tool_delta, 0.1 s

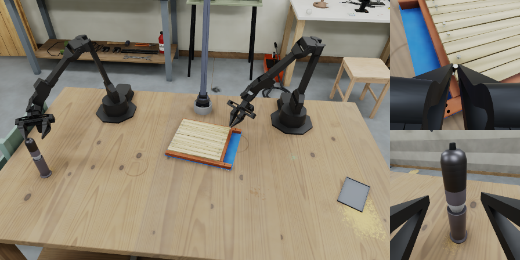R -665 840 895, 24 26 -94, -97 0 -25, 60. L 177 938 1093, -51 69 -52, -76 -8 65, 6. Camera 1005, 0 66 75, 100 0 0

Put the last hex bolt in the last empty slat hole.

L499502503500500500495
